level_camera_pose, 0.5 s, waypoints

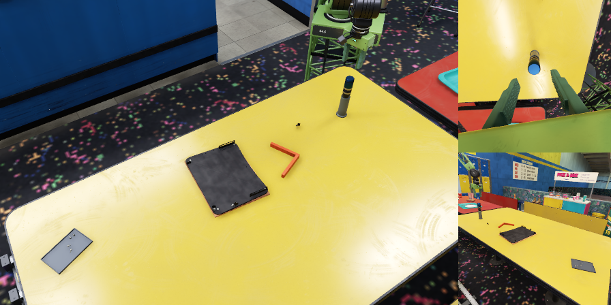R 465 935 1337, -1 100 -1, -67 0 74, 60. Base. Camera 1971, -2 73 68, 100 3 0
R616734584499600499433500574060 B500500500

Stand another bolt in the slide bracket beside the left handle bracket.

B544466500
